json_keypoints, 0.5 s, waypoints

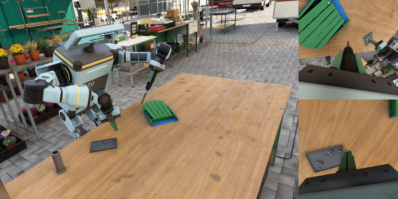R 466 -190 842, 9 19 -98, 67 72 20, 2. L 500 135 1023, -22 -47 -85, 6 -88 47, 33. Base. Camera 1285 -902 1484, -56 72 -41, 81 58 -9
{"right": {"points": [455.1, -212.0, 959.7, 458.3, -197.5, 840.2, 472.8, -182.0, 844.4]}, "left": {"points": [526.9, 191.9, 1125.2, 502.0, 111.8, 1035.5, 498.9, 158.1, 1010.4]}, "base": [0.0, 0.0, 0.000]}

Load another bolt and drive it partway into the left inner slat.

{"right": {"points": [433.3, -153.4, 962.0, 447.4, -104.3, 853.0, 465.9, -99.8, 859.2]}, "left": {"points": [527.5, 192.2, 1125.4, 501.4, 126.2, 1028.1, 500.3, 143.8, 1018.6]}, "base": [-0.1, -0.2, 0.000]}
